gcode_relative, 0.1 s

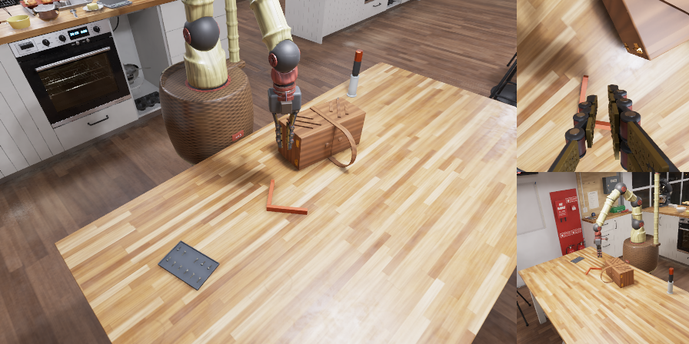R 507 -51 942, 3 1 -100, 62 78 3, 14. Base. Camera 1090 -685 1587, -55 49 -67, 68 73 -2

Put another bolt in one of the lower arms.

G91 G1 X4.2 Y-22.0 Z-6.4 A0.2 B0.3 C-2.0 S14.1
